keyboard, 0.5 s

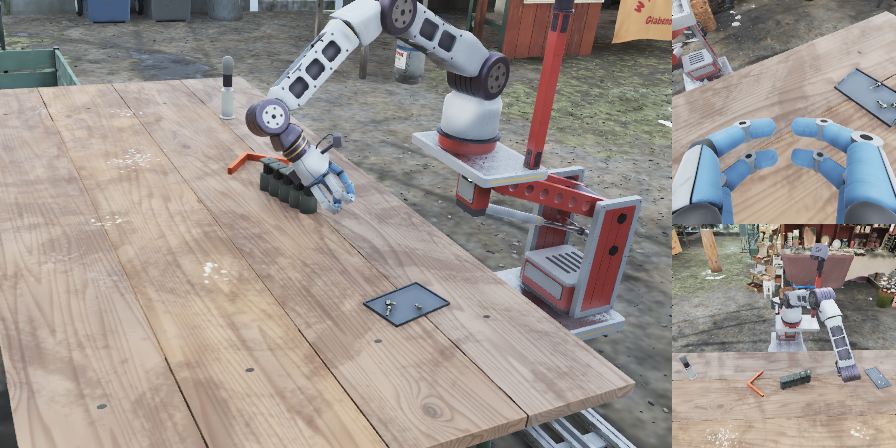R 73 669 1486, 71 71 0, -2 2 -100, 15, tips 18 -16 130, 18 15 130, -18 15 130, -18 -15 130. Base. Camera 1544, 3 44 90, 100 -7 0

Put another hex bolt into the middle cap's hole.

> d36 f22 s80 k4 q26 j13 x1
